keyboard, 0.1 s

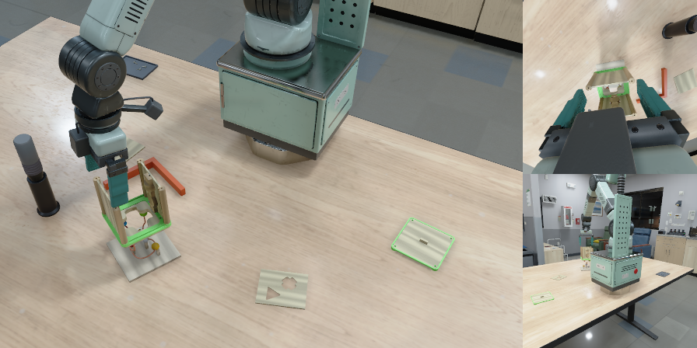R -257 671 669, -8 100 -6, -57 0 82, 94. Camera 893, 1 70 72, 100 -1 0

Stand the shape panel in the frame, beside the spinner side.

> r6
